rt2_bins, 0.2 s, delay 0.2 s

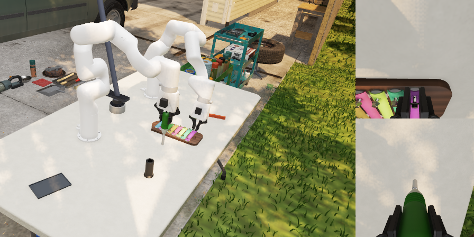R 469 -256 238, 0 1 -100, 100 4 0, 35. L 513 69 47, 0 -31 -95, 100 3 -1, 11. Camera 1058 -1475 1010, -35 80 -49, 88 46 12

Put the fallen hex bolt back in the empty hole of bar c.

0 128 128 128 128 128 128 182 128 128 136 128 128 128 181
